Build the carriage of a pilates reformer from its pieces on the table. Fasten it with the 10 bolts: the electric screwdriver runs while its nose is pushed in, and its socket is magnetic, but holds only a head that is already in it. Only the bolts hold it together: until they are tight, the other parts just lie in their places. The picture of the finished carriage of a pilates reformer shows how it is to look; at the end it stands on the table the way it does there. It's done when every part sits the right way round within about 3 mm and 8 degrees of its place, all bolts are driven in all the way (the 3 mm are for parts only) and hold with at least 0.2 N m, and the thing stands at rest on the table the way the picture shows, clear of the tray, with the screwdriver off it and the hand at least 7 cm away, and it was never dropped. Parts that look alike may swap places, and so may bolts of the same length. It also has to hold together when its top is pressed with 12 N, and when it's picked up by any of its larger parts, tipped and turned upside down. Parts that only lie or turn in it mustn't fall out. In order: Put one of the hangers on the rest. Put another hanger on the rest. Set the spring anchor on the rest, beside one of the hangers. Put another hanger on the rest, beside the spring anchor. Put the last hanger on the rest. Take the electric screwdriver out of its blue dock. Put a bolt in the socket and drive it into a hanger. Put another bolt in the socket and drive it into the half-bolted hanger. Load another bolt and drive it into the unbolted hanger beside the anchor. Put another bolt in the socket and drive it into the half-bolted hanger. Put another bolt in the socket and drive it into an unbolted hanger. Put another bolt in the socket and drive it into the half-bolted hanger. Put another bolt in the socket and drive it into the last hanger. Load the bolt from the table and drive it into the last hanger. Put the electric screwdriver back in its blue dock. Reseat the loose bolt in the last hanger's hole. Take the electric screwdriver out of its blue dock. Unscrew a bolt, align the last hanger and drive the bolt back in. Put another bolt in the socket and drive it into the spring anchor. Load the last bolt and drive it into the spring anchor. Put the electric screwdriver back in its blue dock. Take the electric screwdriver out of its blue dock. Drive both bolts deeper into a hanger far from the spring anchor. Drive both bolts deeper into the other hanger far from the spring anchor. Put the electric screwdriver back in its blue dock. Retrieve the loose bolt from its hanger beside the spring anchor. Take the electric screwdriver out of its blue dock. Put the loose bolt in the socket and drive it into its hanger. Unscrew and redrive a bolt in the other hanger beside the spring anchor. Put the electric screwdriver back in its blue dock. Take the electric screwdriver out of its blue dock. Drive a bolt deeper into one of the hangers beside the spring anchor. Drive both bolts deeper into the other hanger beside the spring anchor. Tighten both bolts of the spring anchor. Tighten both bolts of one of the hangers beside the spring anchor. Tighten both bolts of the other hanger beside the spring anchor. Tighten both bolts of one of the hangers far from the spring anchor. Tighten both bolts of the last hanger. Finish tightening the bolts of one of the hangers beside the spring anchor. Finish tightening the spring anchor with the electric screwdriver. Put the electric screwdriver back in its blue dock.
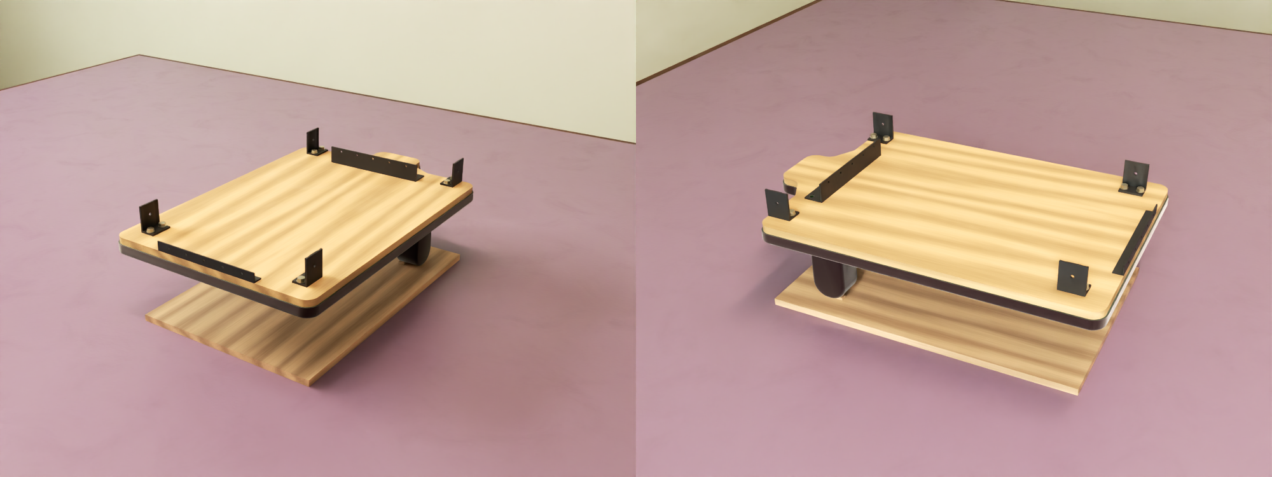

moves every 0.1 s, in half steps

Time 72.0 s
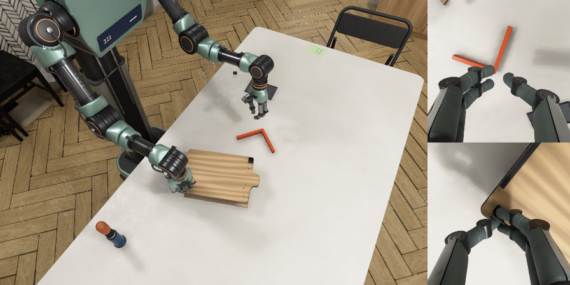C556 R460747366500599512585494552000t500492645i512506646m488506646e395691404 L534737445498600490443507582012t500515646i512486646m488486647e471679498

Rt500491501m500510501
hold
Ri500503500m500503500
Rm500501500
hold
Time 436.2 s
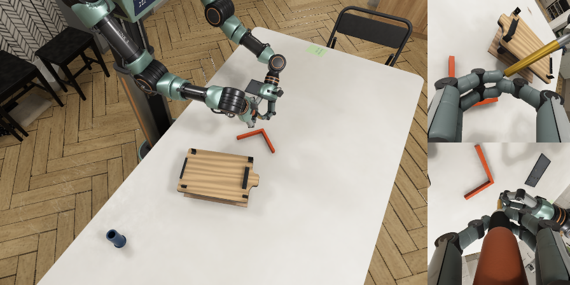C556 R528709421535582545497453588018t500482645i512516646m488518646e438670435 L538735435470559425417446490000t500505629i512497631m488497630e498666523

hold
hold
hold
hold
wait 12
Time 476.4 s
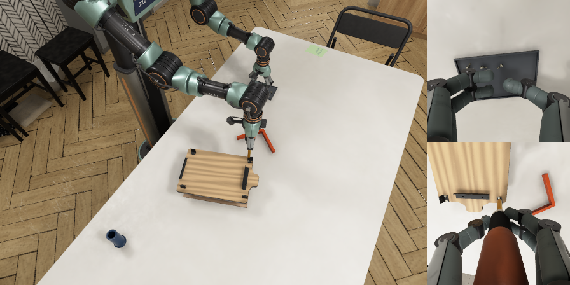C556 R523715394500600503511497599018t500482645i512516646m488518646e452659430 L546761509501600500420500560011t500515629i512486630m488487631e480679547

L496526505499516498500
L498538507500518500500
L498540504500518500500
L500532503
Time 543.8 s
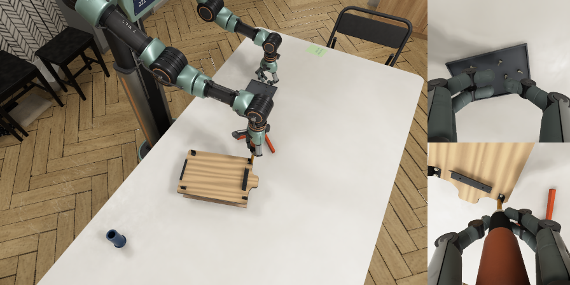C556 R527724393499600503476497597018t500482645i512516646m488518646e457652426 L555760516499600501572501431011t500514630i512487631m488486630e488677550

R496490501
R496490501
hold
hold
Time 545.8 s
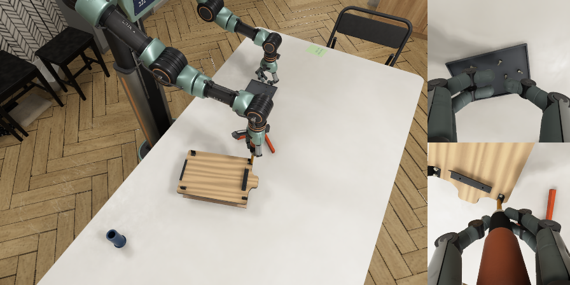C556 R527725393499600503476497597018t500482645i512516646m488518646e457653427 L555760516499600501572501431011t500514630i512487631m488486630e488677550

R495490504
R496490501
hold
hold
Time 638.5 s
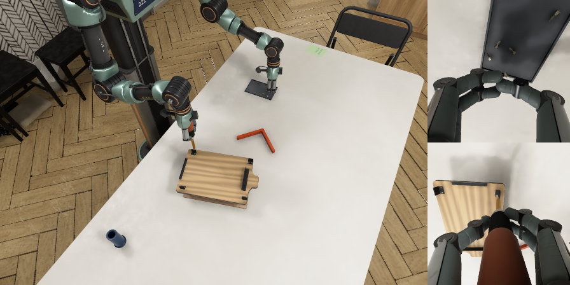C556 R469713405504600506511494599019t500482645i512516646m488518646e398680436 L561763503507599485524513596000t500505628i512496630m488496629e492675546

R532474516512502489500 L467488435484444529500
R556476528519504481500 L459482418484430539500
R576482539525506474500 L453478413484422546500
R590484548529510469500 L449474408487420550500
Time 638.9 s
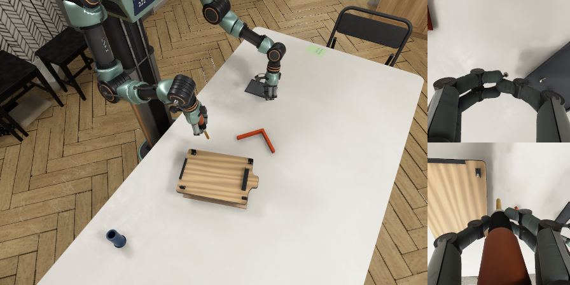C556 R482709411519596520512478597019t500482645i512516646m488518646e403679435 L552760486489596473469522592000t500505628i512496630m488496629e495673538

R594484553533510468500 L449470411492422553500
R590478551535510469500 L450462412495428554500
R586476549535512469500 L452456411499430556500
R575480544531512475500 L450452415503434558500
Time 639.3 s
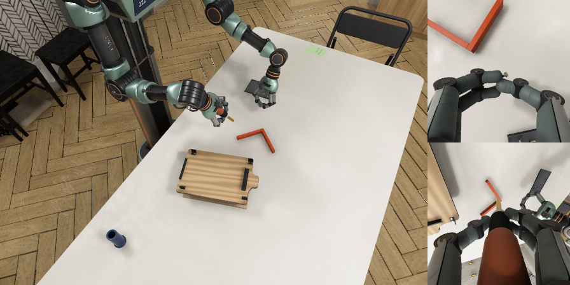C556 R501705421540583539512453587019t500481645i512516646m488518646e410679437 L542752467471587461423502563000t500505628i512496630m488496629e498669530

R563492541523508481500 L448446416507438560500
R547504533515504487500 L448444419511440562500
R531514525507504492500 L449442424512444560500
R517514517503502498500 L454444434513452558500
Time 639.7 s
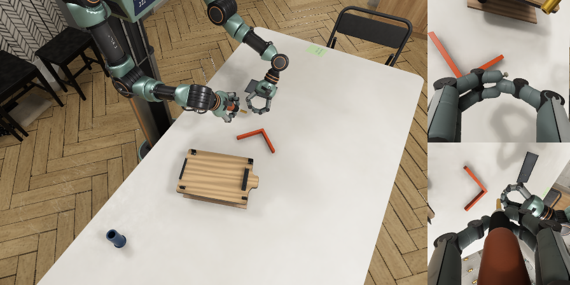C556 R510707427548576545511444582019t500481645i512516646m488518646e415679441 L532741450454575452411463527000t500505628i512496630m488496629e500664522

R508510511 L458452447512462550500
L470462463510472537500
L479476478507484522500
L488486491503492510500
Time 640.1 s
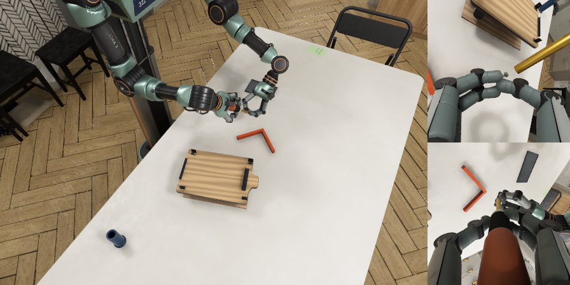C556 R511708428547576545511444582019t500481645i512516646m488518646e416679442 L526735442446566448419441508000t500505628i512496630m488496629e501661518

L494492499
hold
hold
hold
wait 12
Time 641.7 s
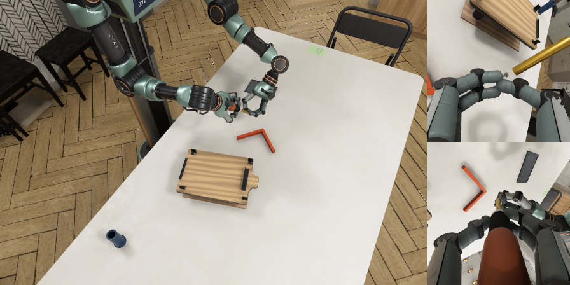C556 R511708428547576545511444582019t500481645i512516646m488518646e416679442 L526735442446566448420441508000t500505628i512496630m488496629e501661518

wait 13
R500498503
R501502502
R502504503
R502504503
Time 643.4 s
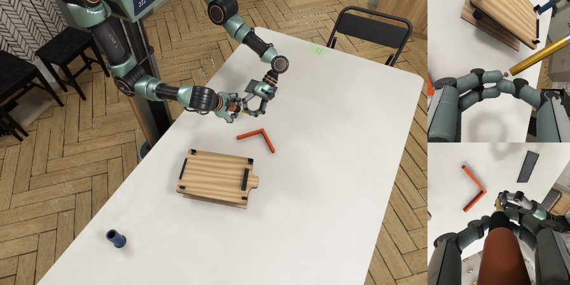C556 R512709428547576545511444582019t500481645i512516646m488518646e416679442 L526735442446566448420441508000t500505628i512496630m488496629e501661518

R501502504
R501502504
R501502504
R501502504
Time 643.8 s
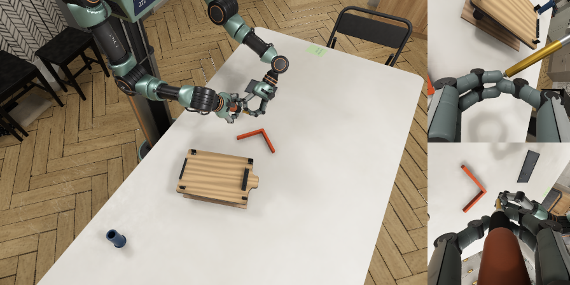C556 R512710429548576545511444582019t500481645i512516646m488518646e417679443 L526735443446566448420441508000t500505628i512496630m488496629e501661518

hold
R500500503 Lm500501500
R498500501487480490500
R500498500471452474500 Lt500498499i500502499
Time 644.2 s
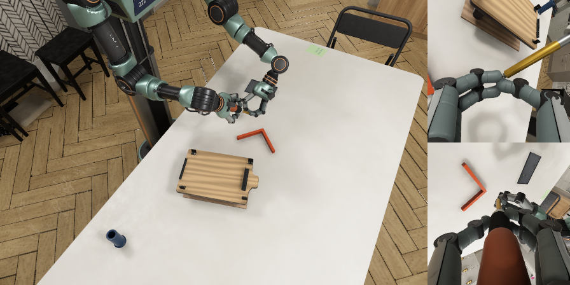C556 R513711429547576545500448586019t500482645i512516646m488518646e417679443 L526735443446566448420441508000t500505629i512496630m488496630e501661518

R500498500461434464500
R500498500461434464500
R498498501483472483500
R497498502514524512500
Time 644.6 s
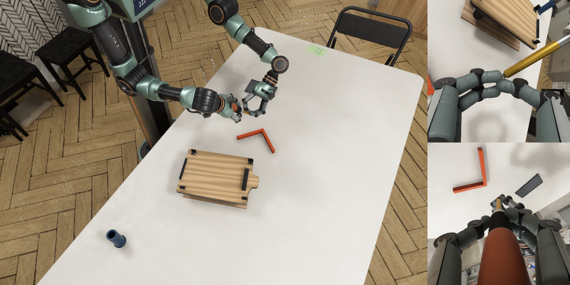C556 R513711429546576546467466588019t500482645i512516646m488518646e418679442 L526735442446566448420441508000t500505629i512496630m488496630e501661518

R498498504534558532500
R498498504539568539500
R498496504541570539500
R498496504541570539500
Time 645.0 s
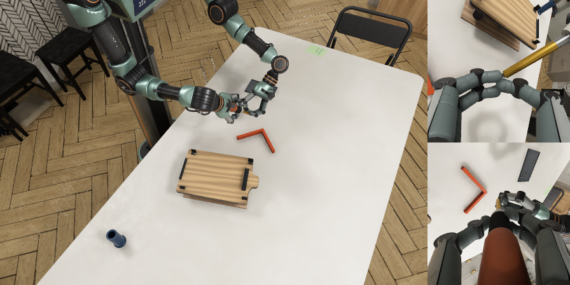C556 R513711429548576545521441578019t500481645i512516646m488518646e417679444 L526735442446566448420441508000t500505629i512496630m488496630e501661518

R498496504541570539500
R498496504539566536500
R497498502516530515500
R498498501485476486500
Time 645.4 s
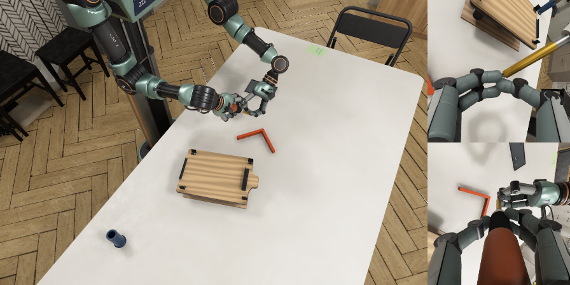C556 R513711429548576543553435555019t500481645i512516646m488518646e417679445 L526735442446566448420441508000t500505629i512496630m488496630e501661518

R500498500466442468500m500473488
R500498500460432463500
R499496498471450471500
R496494498487476485500
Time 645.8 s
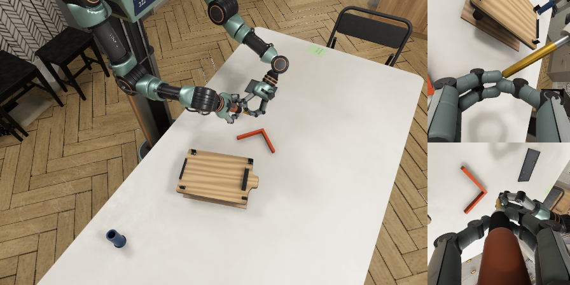C556 R513711429548576545512444582019t500481645i512516646m488518646e417679444 L526735442446566448420441508000t500505629i512496630m488496630e501661518

hold
R494492499
Lm500502499
hold
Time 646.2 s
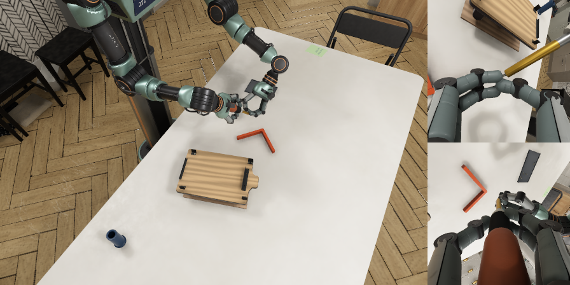C556 R512710428548575545511444582019t500482645i512516646m488518646e416679443 L526735442446566448420441508000t500505628i512496630m488496630e501661518

hold
hold
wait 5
R496496501
R496494501
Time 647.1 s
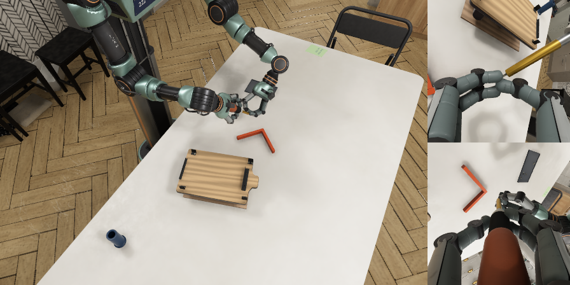C556 R512710428548575545511444582019t500482645i512516646m488518646e416679443 L526735442446566448420441508000t500505628i512497630m488496630e501661518

hold
R498496501 Lt500498499
Li500502499m500502499
Lt500497499m500503499
Lt500497498
hold
Li500503499
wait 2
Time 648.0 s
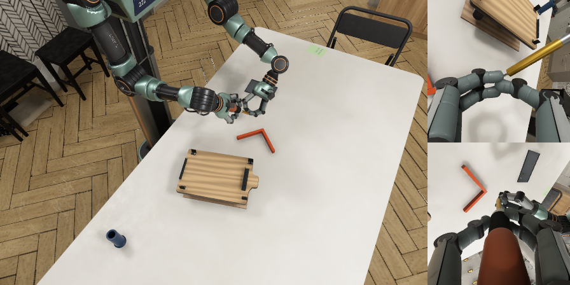C556 R512710428548575545511444582019t500482645i512516646m488518646e416679443 L526735442446566448420441508000t500504628i512498630m488496630e501661518

R498496501 Lm500503499
hold
R497494500
hold
R496492501
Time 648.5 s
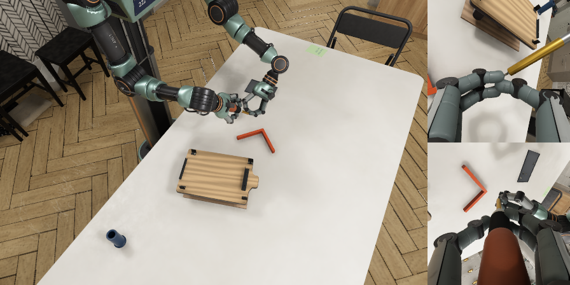C556 R512710428548575545511444582019t500482645i512516646m488518646e416679442 L526735442446566448420441508000t500504628i512499629m488496630e501661518

R494490499 Lm500504498
R493488498 Lt500499500i500499500m500502499
R493490498
hold
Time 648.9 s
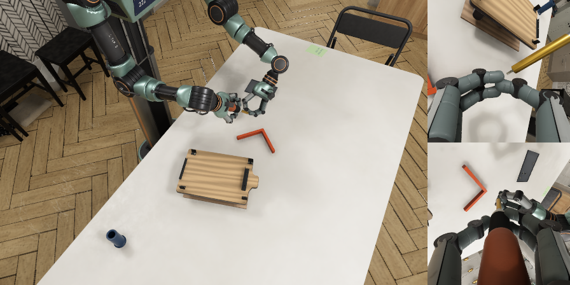C556 R511708427548575545511444582019t500482645i512516646m488518646e416679442 L526735442446566448420441508000t500504628i512498629m488496630e501661518

R498496501 Li500501500
Lt500498499
hold
hold
Lt500499499i500500499
hold
hold
Lt500498499i500501500
Rm500473487 Lm500503499
hold
Lm500502499
Lt500499499i500500499
Li500499500
Li500499500
Lt500498499i500501500
Lm500502499
hold
hold
Li500500499
Li500500499
hold
hold
Li500501500
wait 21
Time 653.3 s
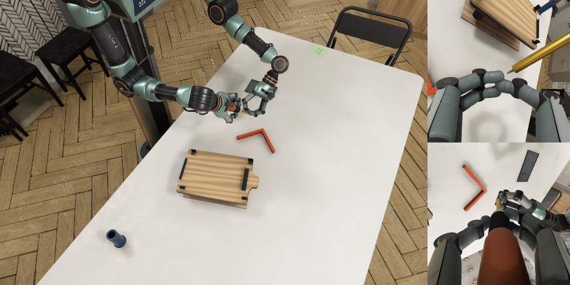C556 R511708427548575545511444582019t500482645i512516646m488518646e416679442 L526735442446566448420441508000t500504628i512498629m488496630e501661518

R497496500 L498498504499502498500i500499500
R494492499498500501500 L502504509496508491500t500502500i500497501m500498500
R488488494497498502500 L507512517490518480500t500507501i500492501m500493500
R473488487494496505500 L515524534484536465500t500510501i500489501m500491500
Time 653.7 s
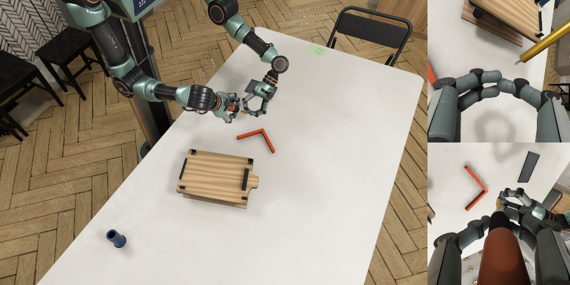C556 R510707426547577544511445583019t500482645i512516646m488518646e415679441 L528737444448569449416449518000t500508629i512494630m488493630e501661519

R457492479487496510500 L521532549477552452500
R437496472482494516500 L526540563473566440500
R423498467475492521500 L530544570471576434500
R417502462472492523500 L531544579473584433500
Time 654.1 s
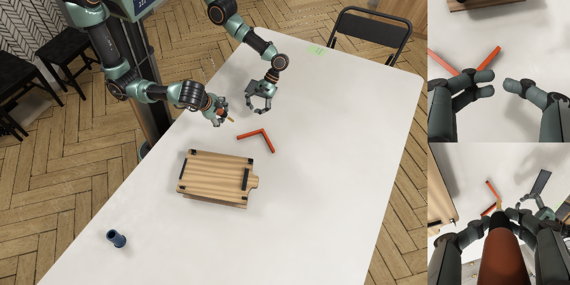C556 R497707420535587534513459590019t500482645i512516646m488518646e410679438 L534746457457580458424493565010t500514629i512487631m488487630e501664523

R415506459472492526500 L532540581474590435500m500499500
R415512459473492527500 L531536582480592440500
R416516460473492527500 L531534582483594443500
R417518462475492526500 L532530583488598447500
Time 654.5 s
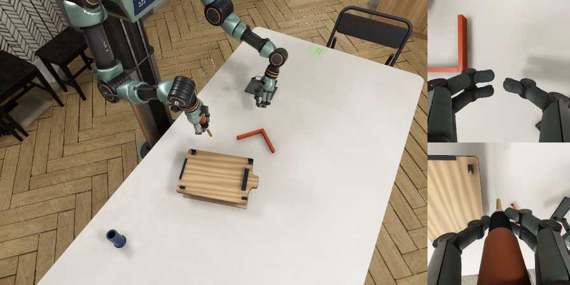C556 R479710411517597518514479597019t500482645i512516646m488518646e403679435 L541754474470591470483526595011t500514629i512487631m488487630e497669530

R419516465476494525500 L530526585490600450500
R430514470481494521500 L529522583496604454500
R447514479485496516500 L529518583498604457500
R469512488492498509500 L531512582503606460500
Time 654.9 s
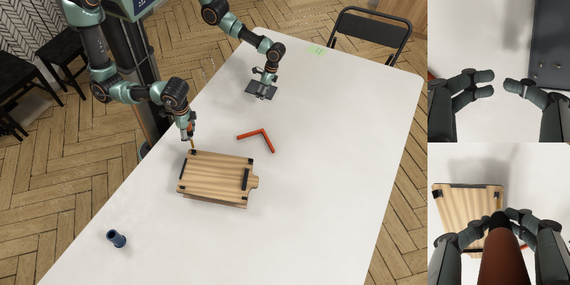C556 R466714405503600507512493599019t500482645i512516646m488518646e396679435 L547759492484597485559522578011t500514630i512487631m488486630e493673537

R484508499496500505500 L528510581508602467500
R496502501 L526506575510594473500
L520504565511582477500
L514500547508558484500
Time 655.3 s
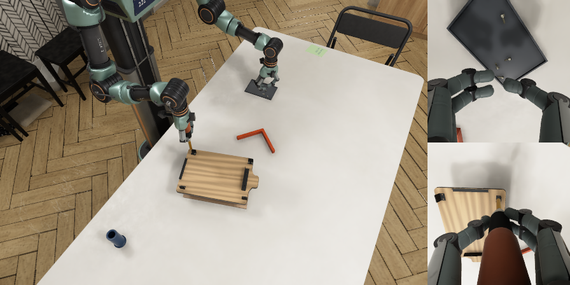C556 R465715404502600506512494599019t500482645i512516646m488518646e395679435 L553760507497600498596504528011t500514630i512487631m488486630e489676543

L509500528506536491500
L504498512504518495500
R498498501 L499500506502506499500
hold
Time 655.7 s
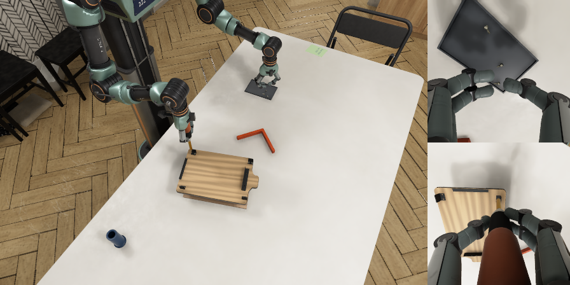C556 R465715404502600506512494599019t500482645i512516646m488518646e395679435 L554761509499600500599501517011t500514630i512487631m488486630e488676545

L498498501
hold
hold
hold
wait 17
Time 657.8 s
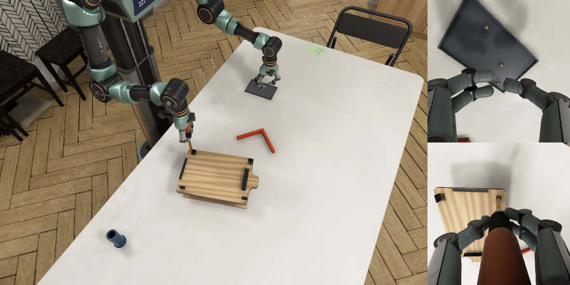C556 R465715404502600506512494599019t500482645i512516646m488518646e395679435 L554760509499600500598501517011t500514630i512487631m488486630e488676545

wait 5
R498500501
R498504501
R498512501
R497516500
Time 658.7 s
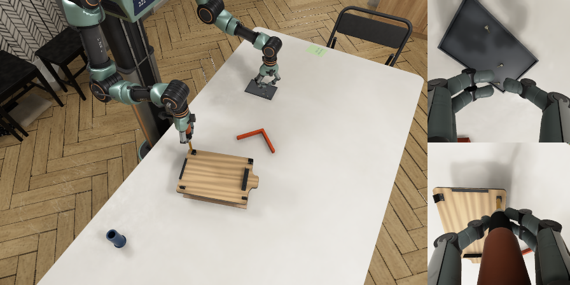C556 R465717404502600506512494599019t500482645i512516646m488518646e395679436 L554760509499600500598501518011t500514630i512487631m488486630e488676545

R496516501
R496510501
R498504501i500478490
hold
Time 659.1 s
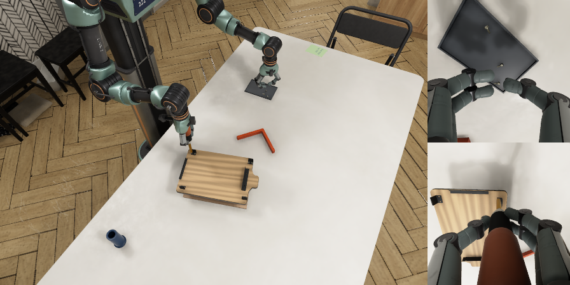C556 R465720404502600506512494599019t500482645i512516646m488518646e395679437 L554760509499600500598501517011t500514630i512487631m488486630e488676545

hold
hold
hold
hold
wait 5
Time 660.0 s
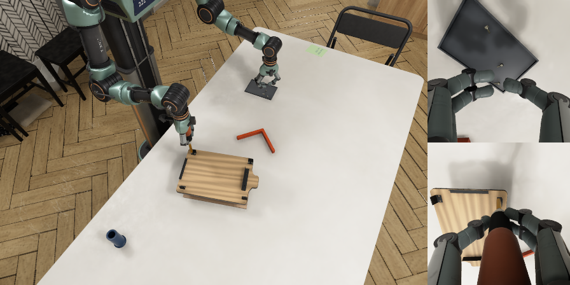C556 R465720404502600506512494599019t500482645i512516646m488518646e395679437 L554760509499600500598501517011t500514630i512487631m488486630e488676545

hold
hold
hold
hold
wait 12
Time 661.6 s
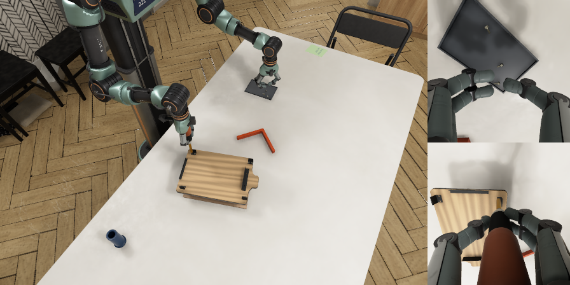C556 R465720404502600506512494599019t500482645i512516646m488518646e395679437 L554760509499600500598501517011t500514630i512487631m488486630e488676545

hold
hold
R498500504
R499502506
R498504504
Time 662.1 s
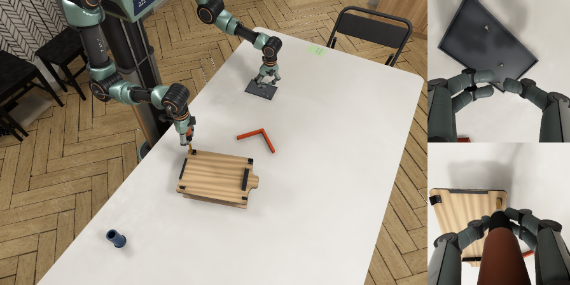C556 R465721404502600506512494599019t500482645i512516646m488518646e395680437 L554760509499600500598501517011t500514630i512487631m488486630e488676545

R498502501
hold
R498498501
R498498501
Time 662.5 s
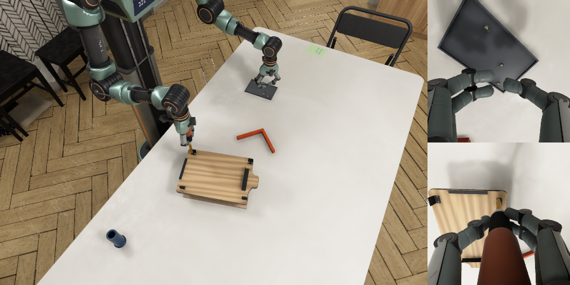C556 R465721404502600506512494599019t500482645i512516646m488518646e395680437 L554760509499600500598501517011t500514630i512487631m488486630e488676545

hold
R497498502
hold
R498498501
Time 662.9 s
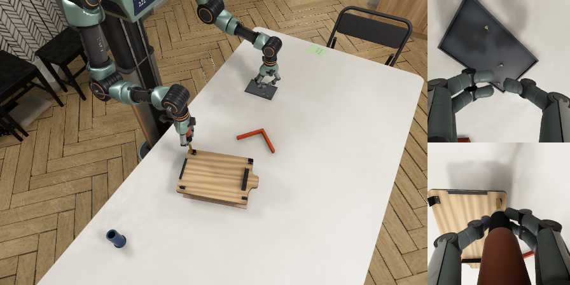C556 R465722405502600506512494599019t500482645i512516646m488518646e394680438 L554760509499600500598501517011t500514630i512487631m488486630e488676545

R500498500
R500500500
R498500501
hold
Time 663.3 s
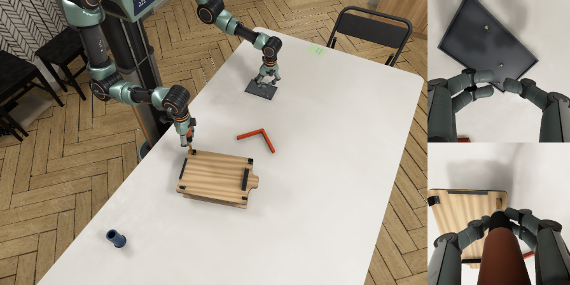C556 R465722404502600506512494599019t500482645i512516646m488518646e395680438 L554760509499600500598501517011t500514630i512487631m488486630e488676545

R498498501
hold
hold
hold
hold
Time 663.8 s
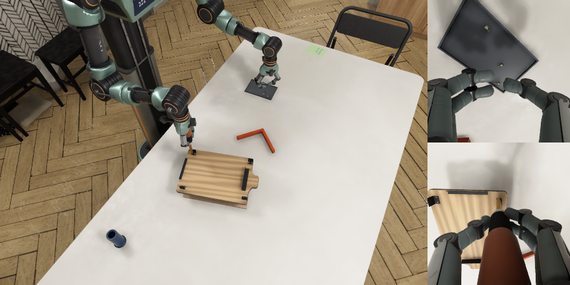C556 R465722404502600506512494599019t500482645i512516646m488518646e395680438 L554760509499600500598501517011t500514630i512487631m488486630e488676545

hold
hold
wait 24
R498496504
R498498504
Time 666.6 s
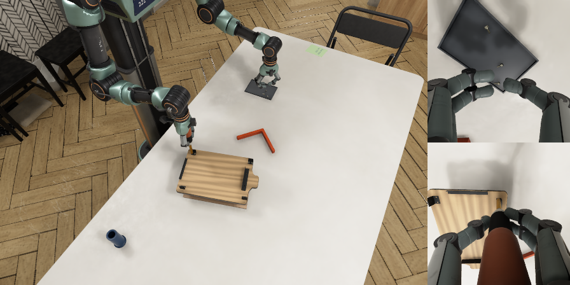C556 R465722404502600506512494599019t500482645i512516646m488518646e395680438 L554760509499600500598501517011t500514630i512487631m488486630e488676545

hold
R498500501
hold
hold
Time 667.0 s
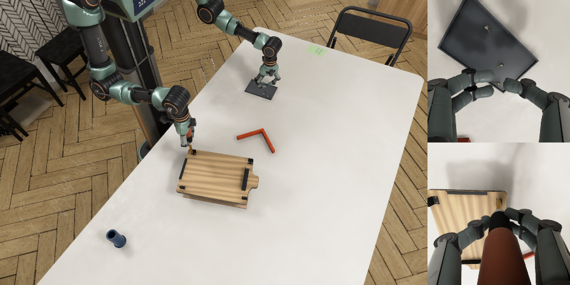C556 R465723405502600506512494599019t500482645i512516646m488518646e395680438 L554760509499600500598501517011t500514630i512487631m488486630e488676545

R498498501
hold
hold
hold
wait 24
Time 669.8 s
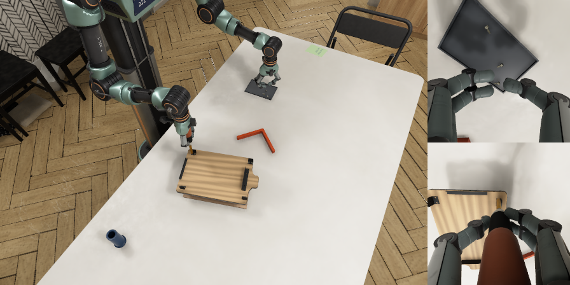C556 R465723405502600506512494599019t500482645i512516646m488518646e395680438 L554760509499600500598501517011t500514630i512487631m488486630e488676545

hold
hold
hold
hold
R500498500
